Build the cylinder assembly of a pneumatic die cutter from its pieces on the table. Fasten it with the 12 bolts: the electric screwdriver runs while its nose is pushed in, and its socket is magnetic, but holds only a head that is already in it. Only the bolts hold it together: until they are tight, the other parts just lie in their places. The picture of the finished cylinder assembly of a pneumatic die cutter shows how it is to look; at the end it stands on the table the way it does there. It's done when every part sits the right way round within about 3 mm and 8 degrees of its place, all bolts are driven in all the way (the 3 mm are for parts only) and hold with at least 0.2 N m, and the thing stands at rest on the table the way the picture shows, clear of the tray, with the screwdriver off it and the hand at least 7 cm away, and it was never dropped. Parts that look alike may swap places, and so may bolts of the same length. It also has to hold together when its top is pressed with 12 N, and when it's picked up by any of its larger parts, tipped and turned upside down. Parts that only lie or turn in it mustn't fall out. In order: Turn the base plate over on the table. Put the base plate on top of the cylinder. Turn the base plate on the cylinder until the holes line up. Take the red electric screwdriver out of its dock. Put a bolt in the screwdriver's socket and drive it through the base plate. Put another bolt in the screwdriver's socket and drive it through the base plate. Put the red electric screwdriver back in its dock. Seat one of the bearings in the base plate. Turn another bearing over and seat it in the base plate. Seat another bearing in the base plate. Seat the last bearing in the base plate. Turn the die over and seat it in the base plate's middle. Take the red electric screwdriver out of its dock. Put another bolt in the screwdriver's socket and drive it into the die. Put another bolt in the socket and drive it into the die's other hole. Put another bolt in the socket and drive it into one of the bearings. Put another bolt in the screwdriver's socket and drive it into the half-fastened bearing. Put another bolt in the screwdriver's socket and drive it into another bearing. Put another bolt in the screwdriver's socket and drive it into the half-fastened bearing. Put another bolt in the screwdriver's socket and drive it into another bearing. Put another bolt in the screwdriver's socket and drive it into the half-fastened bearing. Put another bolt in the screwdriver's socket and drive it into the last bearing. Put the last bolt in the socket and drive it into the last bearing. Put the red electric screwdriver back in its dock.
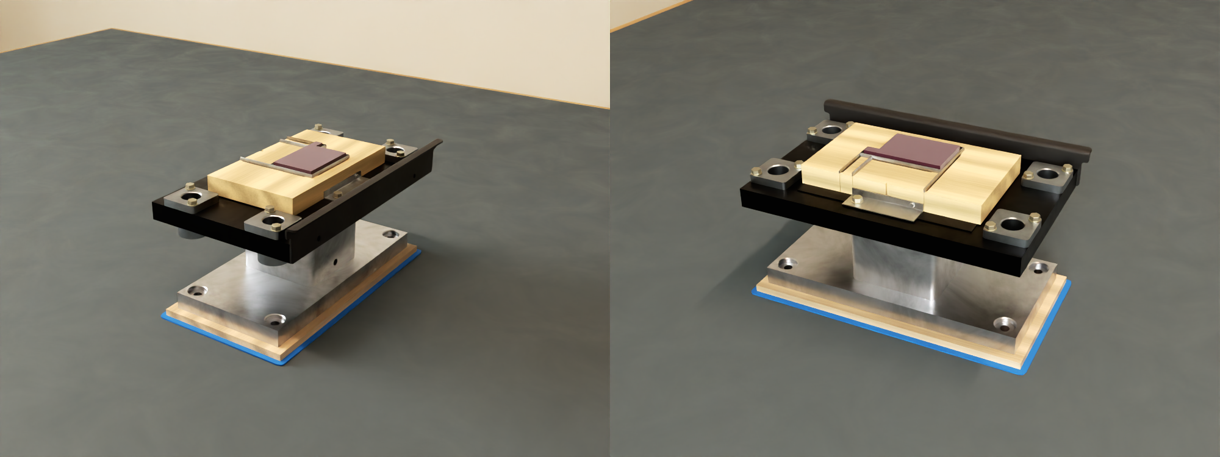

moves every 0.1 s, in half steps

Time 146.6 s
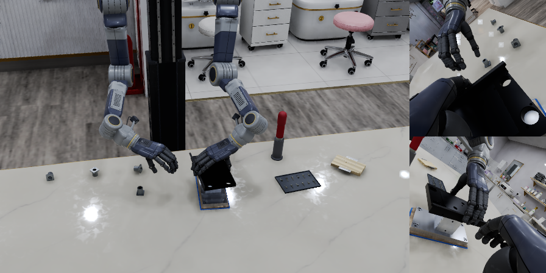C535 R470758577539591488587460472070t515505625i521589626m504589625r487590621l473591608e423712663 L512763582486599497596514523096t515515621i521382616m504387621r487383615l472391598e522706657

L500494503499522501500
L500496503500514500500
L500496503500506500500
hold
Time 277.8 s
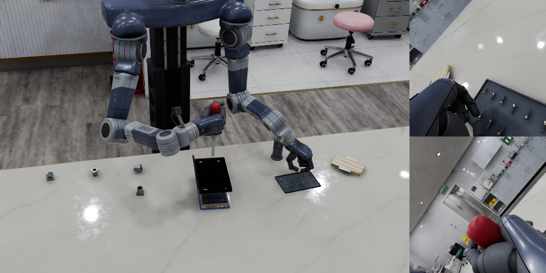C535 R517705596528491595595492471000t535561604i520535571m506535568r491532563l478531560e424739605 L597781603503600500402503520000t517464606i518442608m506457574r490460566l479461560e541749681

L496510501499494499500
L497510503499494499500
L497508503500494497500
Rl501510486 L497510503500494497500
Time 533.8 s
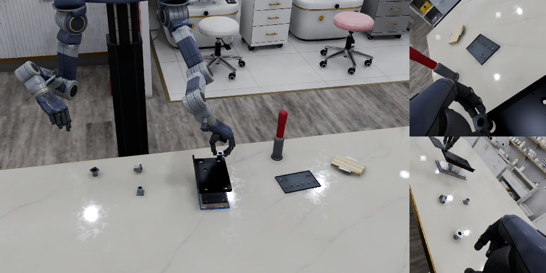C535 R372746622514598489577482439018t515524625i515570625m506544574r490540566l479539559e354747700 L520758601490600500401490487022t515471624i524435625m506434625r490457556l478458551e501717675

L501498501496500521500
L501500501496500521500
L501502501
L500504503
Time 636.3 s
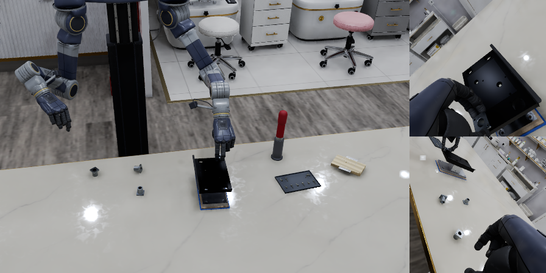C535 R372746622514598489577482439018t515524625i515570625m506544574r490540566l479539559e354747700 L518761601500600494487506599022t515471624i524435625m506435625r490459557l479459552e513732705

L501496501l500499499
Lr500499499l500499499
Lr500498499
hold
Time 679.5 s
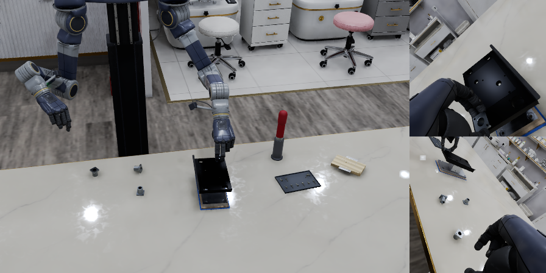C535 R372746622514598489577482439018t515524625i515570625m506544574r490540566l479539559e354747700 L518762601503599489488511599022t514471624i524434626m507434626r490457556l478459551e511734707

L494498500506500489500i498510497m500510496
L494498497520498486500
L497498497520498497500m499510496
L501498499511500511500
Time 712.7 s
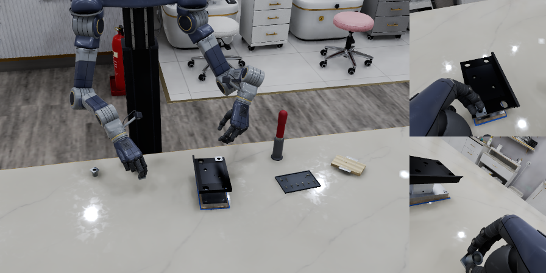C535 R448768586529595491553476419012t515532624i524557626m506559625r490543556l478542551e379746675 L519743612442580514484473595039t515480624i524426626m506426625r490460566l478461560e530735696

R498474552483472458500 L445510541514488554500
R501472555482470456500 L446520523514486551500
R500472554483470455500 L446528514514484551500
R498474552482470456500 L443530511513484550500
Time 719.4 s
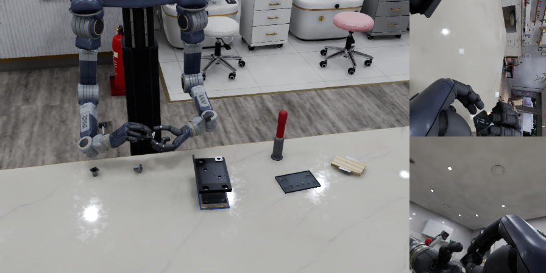C535 R451751619597524509526406477011t515532624i524557626m506559625r490543556l478542551e381749689 L458753619404471492511441580039t515480624i524426626m506426625r490460566l478461560e491749721

L496498499
hold
L497498500
Lt500497500i500503500m500503500
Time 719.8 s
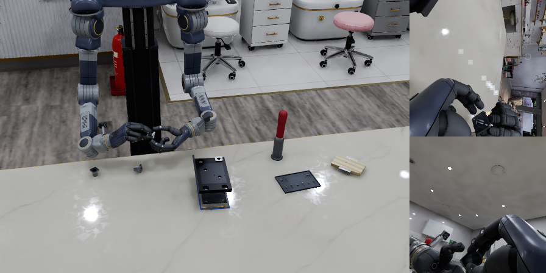C535 R451751619597524509526406477011t515532624i524557626m507559625r490543556l478542551e381749689 L458753619404472492511441580039t515480624i524426626m506426625r490460566l478461560e492749721

Lt500495500i500506500m500505500
Lt500495500m500505500
L500498503t500496500i500506500m500505500
Lt500496500i500506500m500505500
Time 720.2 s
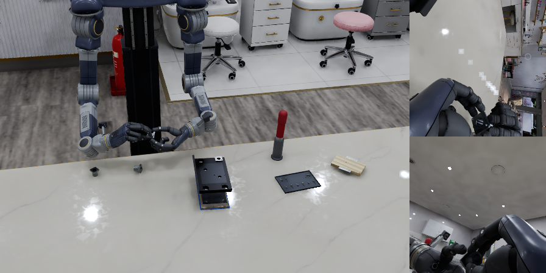C535 R451751619597524509526406477011t515532624i524557626m507559625r490543556l478542551e381749689 L458753619404472493511441580028t515475624i524432626m506432625r490460566l478461560e492749721

Lt500496500i500506500m500505500
Lt500496500i500501500m500501500
Lt500498499i500503499m500502499l500500499
Lt500491498i499506498m500505498r500500498l500500498
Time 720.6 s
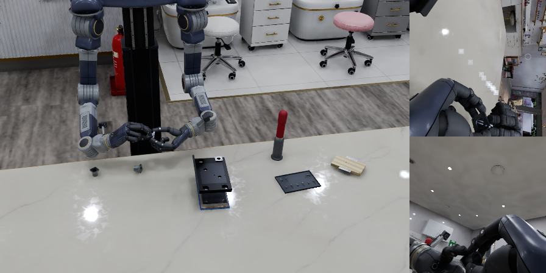C535 R451751619597524509526406477011t515532624i524557626m507559625r490543556l478542551e381749689 L458753619404472492511441580024t515473624i524434626m506434626r490460566l478461560e492749721

Lt501486496i499510497m500508497r500500497l501500497
Lt501484496i499510497m500509497r500500497
Rt503518494 Lt502484495i499511497r500500497l501499497
Lr500500497
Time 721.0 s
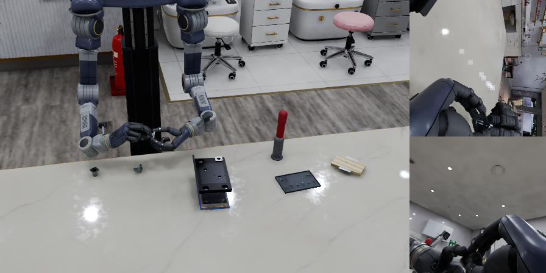C535 R451751619597524509526406477011t515532624i524557626m507559625r490543556l478542551e381749689 L458753619404472492511441580022t515472624i524436625m507435625r490460563l479460557e492749721

Li498510497r500500497l500500498
Lr500500497l500500498
Ll500500498
Lr500499497l500499498
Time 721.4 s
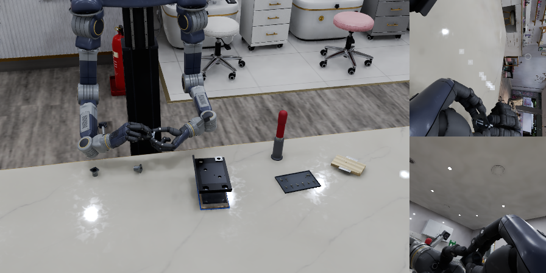C535 R451751619597524509526406477011t516532624i524557626m507559625r490543556l478542551e381749689 L458753619404472492511441580022t515472624i524436626m507435625r490460560l479460554e492749721

Ll500499498
Lr500499498
Lr500499498l500499499
Ll500499499
Lm499509497r500499499
Lr500499499
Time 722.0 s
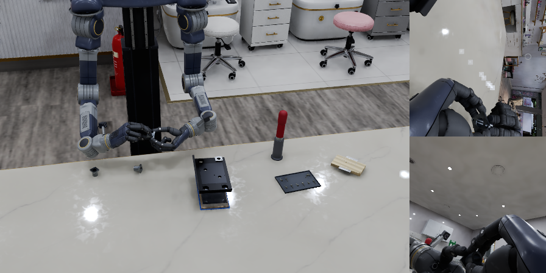C535 R451751619597524509526406477011t516532624i524557626m507559625r490543556l478542551e381749689 L458753619404472492511441580022t515472624i524436626m507435625r490458556l478458551e492749721

hold
hold
hold
hold
hold
hold
Rt502518494
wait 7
Lt501484496
hold
hold
Rt502517495
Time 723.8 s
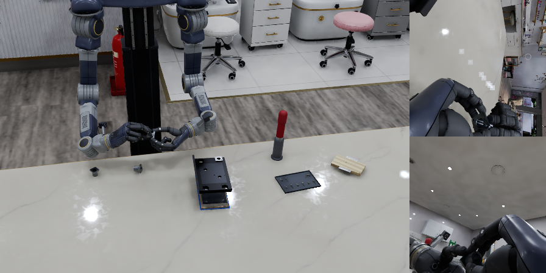C535 R451751619597524509526406477011t516532624i524557626m507559625r490543556l478542551e381749689 L458753619404472492511441580022t515472624i524436626m506435625r490457556l478458551e492749721

Rt501508498i499495499m500496499
Rt500499500i500501500m500501500
Rt500499500i500502500m500502500
Rt500497500i500503500m500503500
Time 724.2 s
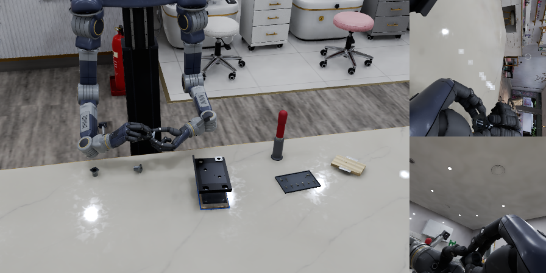C535 R451751619597524509526406477016t516530625i525559626m507561626r490543556l478542551e381749689 L458753619404472492511441580022t515472624i524436625m506436625r490457556l478458551e492749721

Rt500497500i500503500m500504500
Rt500492500i500511500m500508500r500499502l500499502
Rt500495500i499509500r500499504l501497503
Rt499498500r501497505l500498505
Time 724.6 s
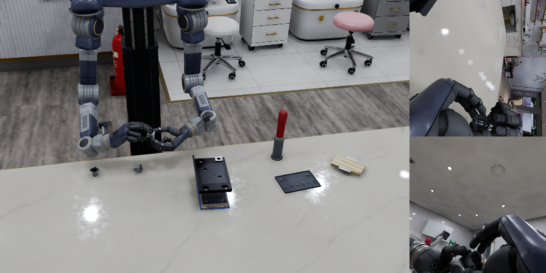C535 R451751619597524509526406477031t516523625i524569626m507569626r490541559l479540554e381749689 L458753619404472493511441580022t515472624i524436625m506436625r490457556l478458551e492749721

Rm499501500r500499506l500499503
Rl500500502
Rr500501503l500500502
Rr500500502
R497498503r500500502l501500502 L503500503
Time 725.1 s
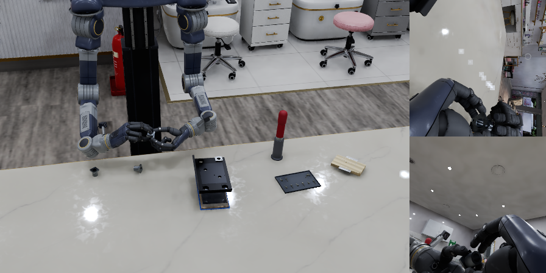C535 R451751619597524509526406477030t515524625i524570626m506569626r490541565l478539557e381749689 L458753619404472492511441580022t515472624i524436625m506436625r490457556l478458551e492749721

R492496503 L508502503t502483495
R482494501l501500502 L521500499501502496500
R475492500l500500501 L535494493499504487500
R466490497500502503500 L550484482496508476500
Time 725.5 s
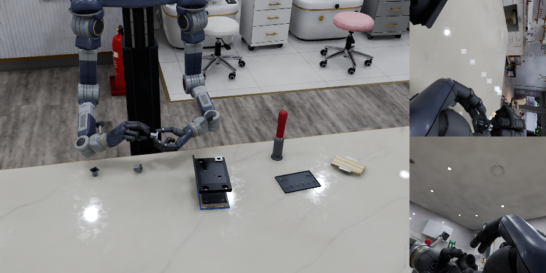C535 R448750619597524509526406477030t515524625i524570626m506569626r490541566l479539559e381749690 L462753618403476494510441580022t515472624i524436625m506436625r490457556l478458551e493749719

R459490496501502507500 L562472472494512463500
R449490494503506517500 L565464466494516455500e577484435
R438488494503512528500 L559462463494516452500
R431486493504516538500 L557464461492516449500
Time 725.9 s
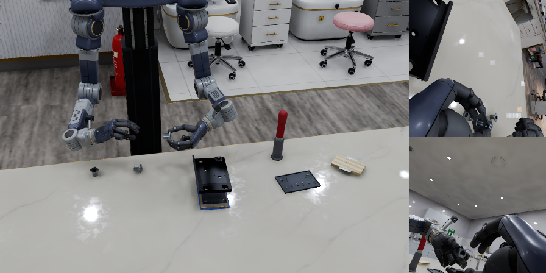C535 R437749617593536505536411473030t515524625i524570626m506569626r490541566l479539559e382749694 L475748611400507505500442582022t515472624i524436625m506436625r490457556l478458551e508746706

R426484494506518548500 L555466456490518448500
R426486494507520552500 L558470448490518445500
R426488491506522551500 L557478441487516445500
R429490491504520550500 L557488435485514445500
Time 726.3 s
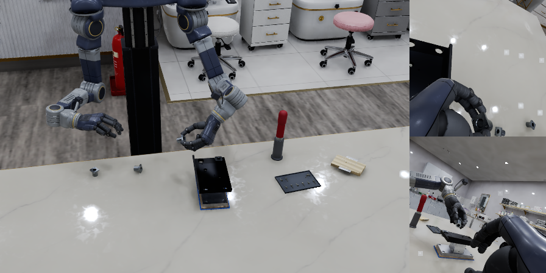C535 R420747615574568494561430462030t515524625i524570626m506569626r490541566l479539559e384749696 L488743600413547515489452587022t515472624i524436625m506436625r490457556l478458551e523735689

R431490490506520548500 L555498434483514443500e541440439
R428492490507520550500e466496480 L554504432482514445500
R424492491507520552500 L554508432482514445500
R428494490506520551500 L554508432482514445500
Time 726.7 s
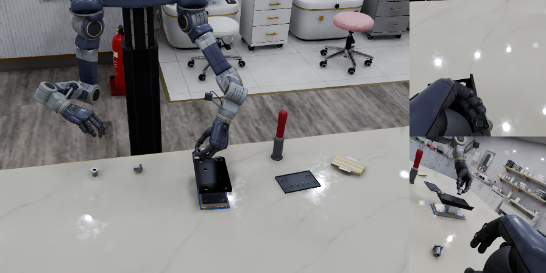C535 R403747612542590489575459448030t515524625i524570626m506569626r490541566l479539559e378748692 L502746585441579515483469594022t515472624i524436625m506436625r490457556l478458551e530723676

R439494490506518545500 L555510434482514445500
R456496493503514534500 L554512438482512445500
R472498497501508521500 L552514442482512448500
R486498500501504510500 L545520449485512456500
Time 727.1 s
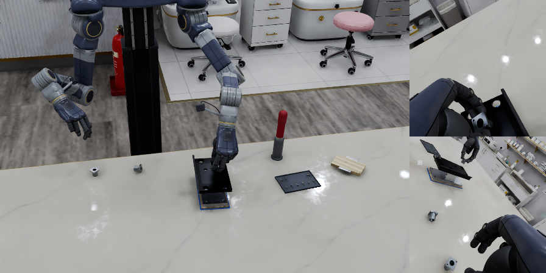C535 R391746610516598489577481439030t515524625i524570626m506569626r490541566l479539559e373747688 L515749570479597508484489598022t515472624i524436625m506436625r490457556l478458551e530714668

R496498501 L534526458486510463500e493482482
L521530470490506473500
L511528483494502486500
L506526494497502494500
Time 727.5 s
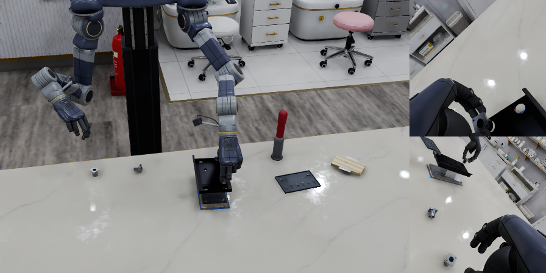C535 R391746610514598489577482439030t515524625i524570626m506569626r490541566l479539559e373747688 L522755562499600502488498599022t515472624i524436625m506436625r490457556l478458551e528711665

L501518499
L501508501
hold
hold
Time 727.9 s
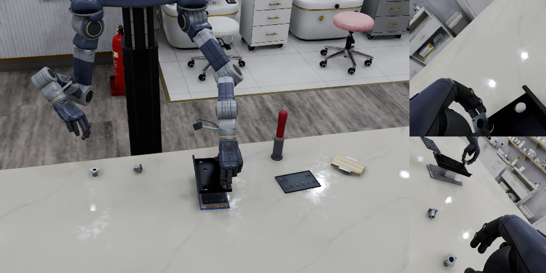C535 R391746610515598489577482439030t515524625i524570626m506569626r490541566l479539559e373747688 L522757562500600502489498599022t515472624i524436625m506436625r490457556l478458551e528712665

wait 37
Lt501483495
hold
hold
hold
hold
hold
hold
hold
hold
hold
hold
hold
hold
hold
hold
hold
hold
hold
hold
Lt502483495i499509498
hold
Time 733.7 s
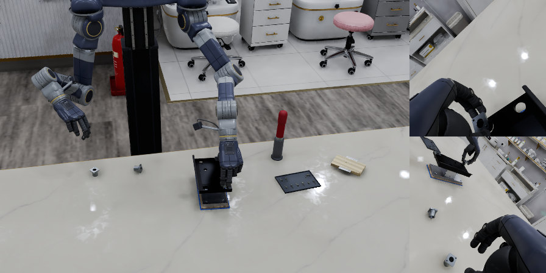C535 R391746610515598489577482439030t515524625i524570626m506569626r490541566l479539559e373747688 L522757562500600502489498599022t515472624i524436626m506436625r490457556l478458551e528712665

hold
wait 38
Li498510497
hold
hold
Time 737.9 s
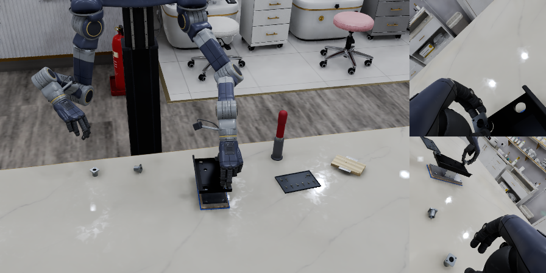C535 R391746610515598489577482439030t515524625i524570626m506569626r490541566l479539559e373747688 L522757562500600502489498599022t515472624i524436626m506436625r490457556l478458551e528712665

hold
hold
Lm500508497
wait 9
Lt501483495
hold
hold
hold
hold
hold
hold
hold
hold
L499500501503498500500i499509497
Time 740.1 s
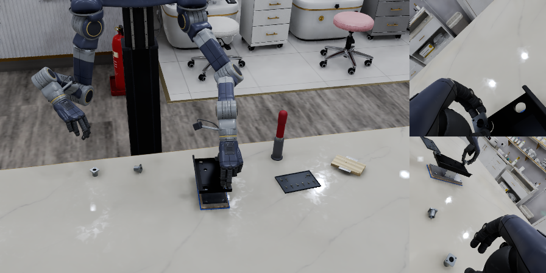C535 R391746610515598489577482439030t515524625i524570626m506569626r490541566l479539559e373747688 L522757562500600502489498599022t515472624i523436626m507436625r490457556l478458551e528712665

L500500500510498501500
L501498499514500503500
L503496497518500504500
L503498497520500503500t502483495
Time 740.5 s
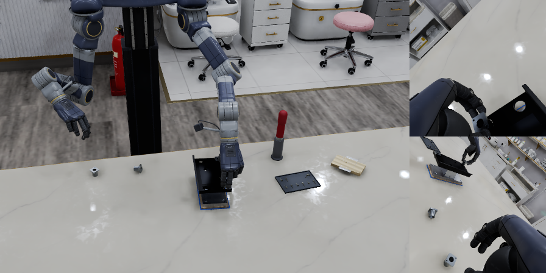C535 R391746610515598489577482439030t515524625i524570626m506569626r490541566l479539559e373747688 L523758561498599512488488599022t515472624i524436626m507436625r490457556l478458551e525706660

L501500496517500503500
L500502500513500501500
L500502503
hold
